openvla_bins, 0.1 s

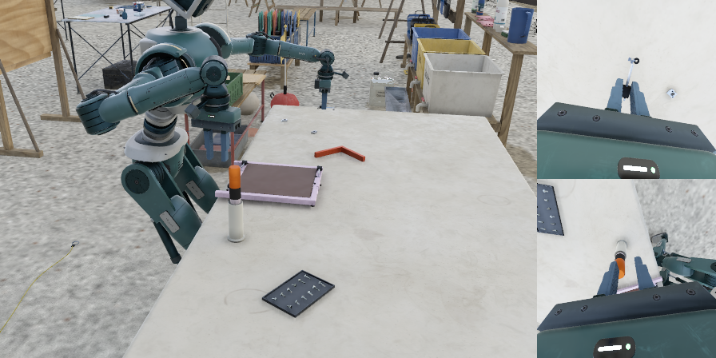R -126 -59 1324, -1 91 41, -94 -15 31, 29. L 240 -316 2322, -1 91 41, -13 41 -90, 14. Base. Camera 738, 1 -91 -41

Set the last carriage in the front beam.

128 128 128 128 128 128 66 128 128 128 128 128 128 0 128 125 128
